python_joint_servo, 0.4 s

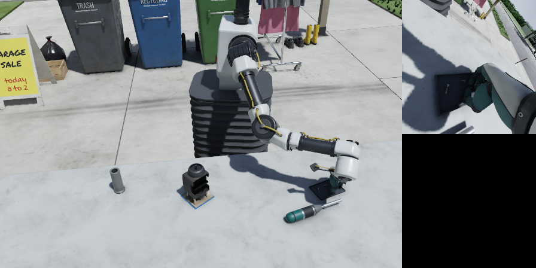R joints 26 51 65 83 -100 -96, 403 -502 759, 0 0 -100, 15 99 0, 2, tips 18 34 106, 18 60 107, 6 43 74, -10 40 66, -22 39 60. Torso joints 288. Base. Camera 81 -1537 1750, -14 80 -58, 99 14 -6
arm.servo_j([0.454, 0.882, 1.126, 1.451, -1.744, -1.680])
arm.gripper.move(0.002)
arm.move_thumb(0.018, 0.034, 0.106)
arm.move_index(0.018, 0.060, 0.107)
arm.move_middle(0.006, 0.043, 0.074)
arm.move_ring(-0.010, 0.040, 0.066)
arm.move_little(-0.022, 0.039, 0.060)
torso.move(0.288)
base.move(0.000, 0.000, 0.000)

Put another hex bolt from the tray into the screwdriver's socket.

arm.servo_j([0.455, 0.876, 1.118, 1.441, -1.741, -1.686])
arm.gripper.move(0.000)
arm.move_thumb(0.019, 0.042, 0.102)
arm.move_index(0.019, 0.052, 0.104)
arm.move_middle(0.006, 0.043, 0.071)
arm.move_ring(-0.010, 0.040, 0.063)
arm.move_little(-0.020, 0.040, 0.055)
